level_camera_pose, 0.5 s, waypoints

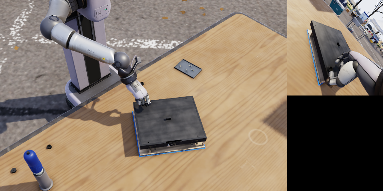R 2 944 761, 3 100 9, 66 4 -75, 18, tips 13 18 91, 14 60 92, 6 36 62, -8 34 55. Base. Camera 1788, 1 77 64, 100 -1 0
R501736440503600509566504425018t500500500i500500500m500500500r500500500 B500500500

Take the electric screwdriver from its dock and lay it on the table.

R501734440503599510566505425018
